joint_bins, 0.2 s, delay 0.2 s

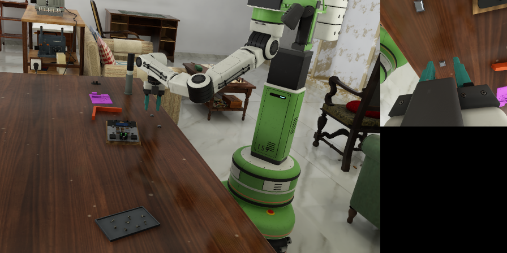R joints 9 62 85 98 -62 -98 -150, 543 -402 53, 0 0 -100, 73 -69 0, 44. Torso joints 379. Base. Camera 1862 640 629, -79 -49 -36, -56 82 13

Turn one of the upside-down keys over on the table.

128 128 128 128 128 128 128 119 128 128 128 128
